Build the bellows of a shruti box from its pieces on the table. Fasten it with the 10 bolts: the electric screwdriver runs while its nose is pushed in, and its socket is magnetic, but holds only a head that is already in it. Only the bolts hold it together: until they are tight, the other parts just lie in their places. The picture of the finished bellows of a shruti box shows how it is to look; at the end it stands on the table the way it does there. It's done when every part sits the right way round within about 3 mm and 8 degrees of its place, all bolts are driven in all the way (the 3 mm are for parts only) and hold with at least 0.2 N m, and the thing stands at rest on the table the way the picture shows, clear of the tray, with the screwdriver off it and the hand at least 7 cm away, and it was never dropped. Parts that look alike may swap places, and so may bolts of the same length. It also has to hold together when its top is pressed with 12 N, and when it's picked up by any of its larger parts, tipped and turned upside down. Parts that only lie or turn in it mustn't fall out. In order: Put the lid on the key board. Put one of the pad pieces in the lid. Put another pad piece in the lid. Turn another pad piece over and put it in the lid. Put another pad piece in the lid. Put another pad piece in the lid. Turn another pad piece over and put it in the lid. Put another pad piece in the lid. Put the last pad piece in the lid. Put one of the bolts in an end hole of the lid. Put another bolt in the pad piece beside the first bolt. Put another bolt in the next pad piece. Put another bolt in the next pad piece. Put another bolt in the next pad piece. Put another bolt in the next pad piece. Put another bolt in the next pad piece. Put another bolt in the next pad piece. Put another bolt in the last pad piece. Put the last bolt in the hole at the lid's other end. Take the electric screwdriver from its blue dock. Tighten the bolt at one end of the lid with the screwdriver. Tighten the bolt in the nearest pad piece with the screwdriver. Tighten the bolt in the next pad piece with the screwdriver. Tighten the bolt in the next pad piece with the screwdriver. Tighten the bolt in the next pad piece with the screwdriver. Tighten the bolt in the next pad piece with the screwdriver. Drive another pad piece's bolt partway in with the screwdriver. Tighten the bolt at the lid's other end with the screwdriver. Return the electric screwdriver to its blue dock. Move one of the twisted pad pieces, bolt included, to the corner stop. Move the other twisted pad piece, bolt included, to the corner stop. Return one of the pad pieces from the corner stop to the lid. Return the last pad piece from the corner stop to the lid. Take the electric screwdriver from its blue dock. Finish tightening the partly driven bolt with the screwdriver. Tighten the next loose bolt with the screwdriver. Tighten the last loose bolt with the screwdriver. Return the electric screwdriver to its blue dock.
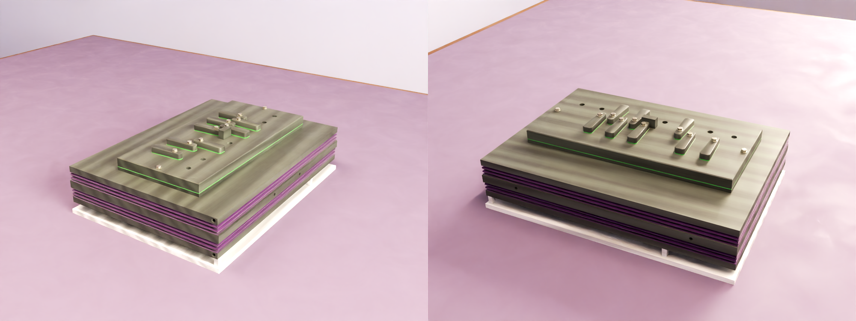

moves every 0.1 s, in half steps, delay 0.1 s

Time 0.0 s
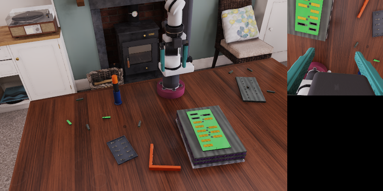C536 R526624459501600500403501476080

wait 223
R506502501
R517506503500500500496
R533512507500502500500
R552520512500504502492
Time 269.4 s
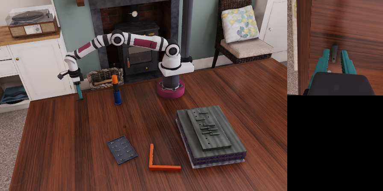C536 R395709535500600500530500405022

R500522502
R500516502
R502510500
R502506498
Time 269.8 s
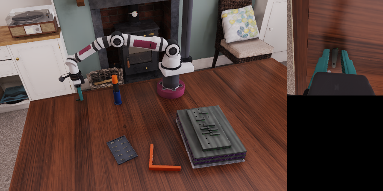C536 R395713535500600500530500405022

R500504498
hold
hold
R500498500500502500496
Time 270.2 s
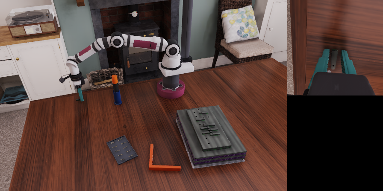C536 R395713535500600500530500405022

hold
hold
R500500500500500500496
hold
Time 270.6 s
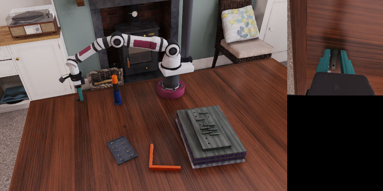C536 R395713535500600500529500404014

R500500500500500500496
hold
R500500500500500500497
hold
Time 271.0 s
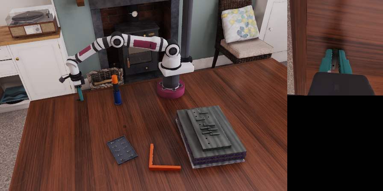C536 R395713535500600500529500404011

hold
hold
R500500500500500500497
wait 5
R500498500
R498490500
R499482496500494500500
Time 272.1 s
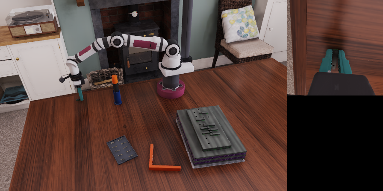C536 R395713535500600500529500404011

R505474483500486500500
R513468464500476500500
R517468443500460500500
R523472424500446500500
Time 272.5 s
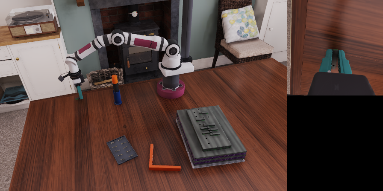C536 R397707529500600500542500409011

R530476408500436500500
R536478403500430498500
R538478407500428498500
R542476408500428498500
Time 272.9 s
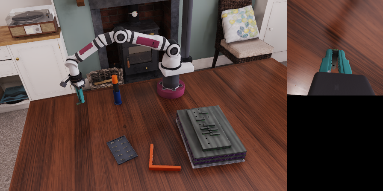C536 R405701508499600501584501446011

R548476407500426498500
R555478409498426498500
R559482414498428498500
R562482417500428498500
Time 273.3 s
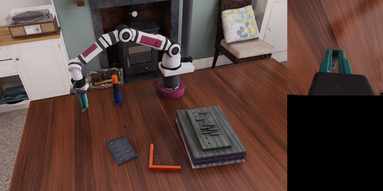C536 R414697490499600500600501492011

R562482419500426498500
R567480423500426498500
R570482428500428498500
R572482432500428498500
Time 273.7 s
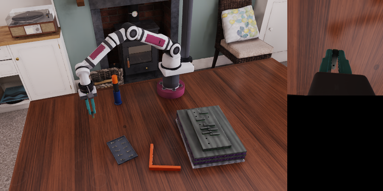C536 R428692473499600501589501546011

R577486437499426496500
R580488441499426496500
R580486443500426498500
R581484445500428498500
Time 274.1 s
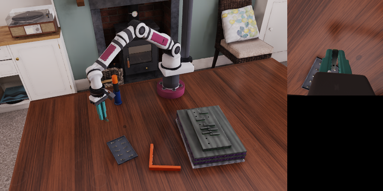C536 R447689458499600500545500589011

R585482448500428498500
R586482452500426498500
R586484456499426496500
R585488460499428496500
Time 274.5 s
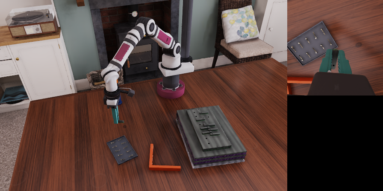C536 R463686449499600500498500600011

R586490464500426498500
R586490468500426498500
R589490474502428498500
R590492480500428498500
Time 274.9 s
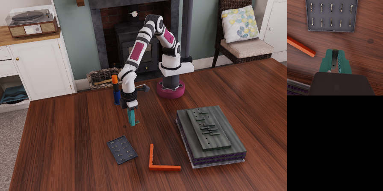C536 R483683441499600500446500584011

R591494484500426498500
R591496488502426498500
R592498494502426498500
R591500500500428498500
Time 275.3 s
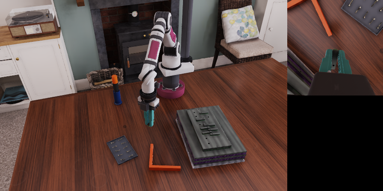C536 R503682438499600500409499542011

R589498500500428498500
R590498504502426498500
R588498509502426498500
R587500513500428498500
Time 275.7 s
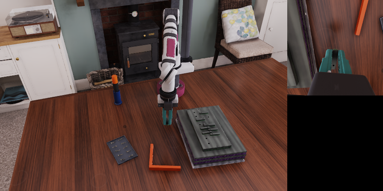C536 R522682439499600500401499488011

R586500519500428498500
R583500526502426498500
R581502528502426498500
R577502528502428498500
